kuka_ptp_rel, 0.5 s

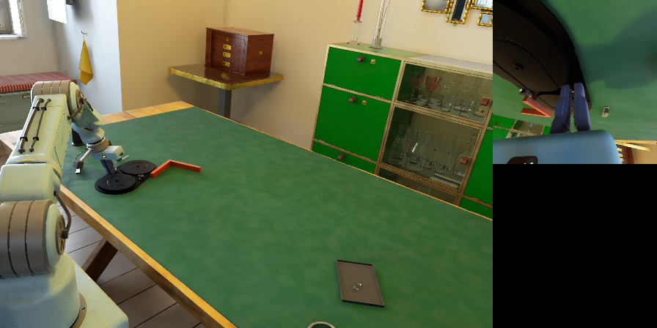R joints -58 69 -5 54 -33 63 24, 506 541 24, 29 -11 -95, -37 90 -22, 6. Torso joints 491. Base. Camera -91 -594 640, 69 59 -42, 68 -73 8

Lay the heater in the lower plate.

GRIP(20.9)
